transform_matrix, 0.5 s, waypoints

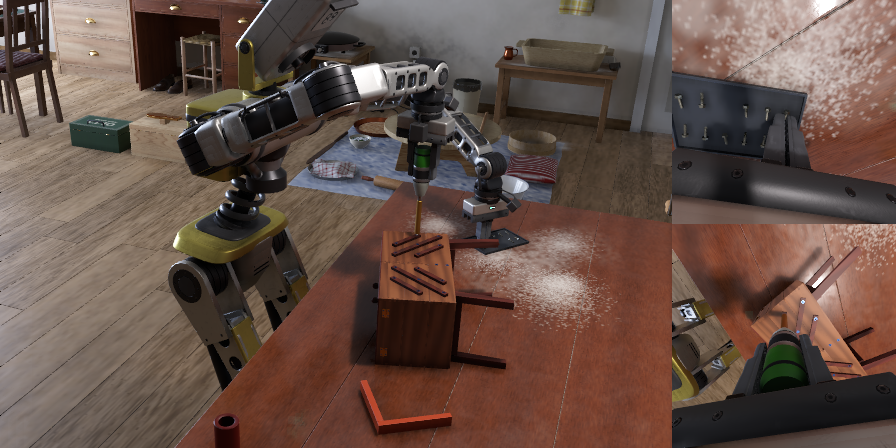R 369 96 302, 0 -1 -100, 100 0 0, 37. L 411 417 16, 0 0 -100, -55 -84 0, 2. Base. Camera 987 -1352 885, -45 79 -41, 86 50 2
right matrix: 0.001 1.000 0.001 0.369 1.000 -0.001 -0.007 0.096 -0.007 0.001 -1.000 0.302; gripper: 0.037
left matrix: 0.838 -0.545 0.000 0.411 -0.545 -0.838 -0.002 0.417 0.001 0.002 -1.000 0.016; gripper: 0.002
base: 0.000 0.000 0.000

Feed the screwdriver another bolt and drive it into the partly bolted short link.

right matrix: -0.021 1.000 -0.001 0.369 1.000 0.021 -0.010 0.097 -0.009 -0.001 -1.000 0.302; gripper: 0.000
left matrix: 0.838 -0.546 -0.002 0.412 -0.546 -0.838 -0.002 0.417 0.000 0.003 -1.000 0.016; gripper: 0.000
